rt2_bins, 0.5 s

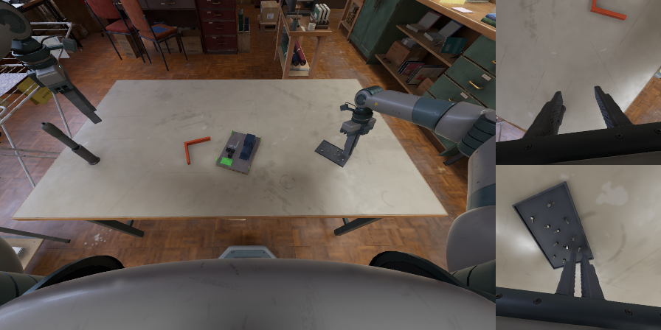R 601 -478 29, -26 -9 -96, 34 -94 0, 10. L 601 540 265, 1 -1 -100, -77 -63 0, 64. Base. Head -1 56. Camera 126 0 652, 55 -1 -84, -1 -100 0

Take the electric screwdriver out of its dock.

0 128 128 128 128 128 128 236 119 218 137 129 128 114 122 128 128 128 128 128
